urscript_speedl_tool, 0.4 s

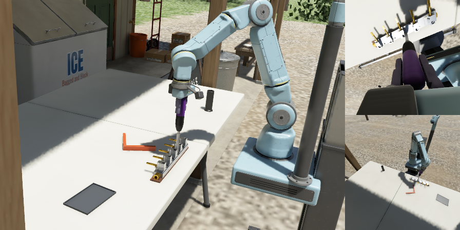R 65 498 1354, 0 100 0, 54 0 84, 32. Base. Camera 720, 3 36 93, 100 -9 0

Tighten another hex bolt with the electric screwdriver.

speedl(in_tool([0.000, 0.001, 0.009, 0.00, 0.00, 0.00]), a=5)
rq_move(255)
set_base([0.000, 0.000, 0.000])
